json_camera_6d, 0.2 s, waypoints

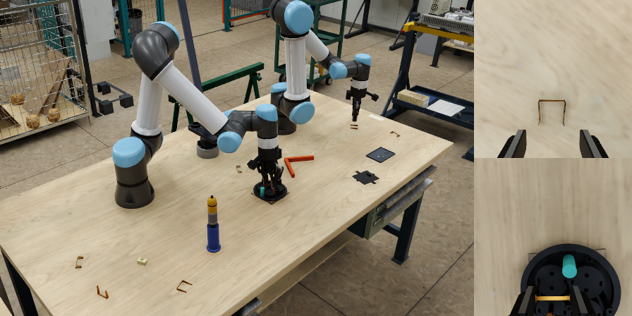R 123 85 1762, 7 89 44, -65 -30 70, 35. L 572 -210 2263, -1 86 52, -19 51 -84, 53. Camera 1067, 0 -85 -52
{"right": {"position": [0.123, 0.085, 1.762], "rotation": [-0.757, 0.336, -0.560, -0.650, -0.299, 0.699], "gripper": 0.035}, "left": {"position": [0.572, -0.210, 2.263], "rotation": [0.982, 0.103, -0.158, -0.188, 0.507, -0.841], "gripper": 0.053}}

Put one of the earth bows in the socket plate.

{"right": {"position": [0.128, 0.091, 1.759], "rotation": [-0.757, 0.335, -0.561, -0.654, -0.392, 0.647], "gripper": 0.027}, "left": {"position": [0.572, -0.210, 2.263], "rotation": [0.982, 0.102, -0.161, -0.190, 0.509, -0.840], "gripper": 0.053}}
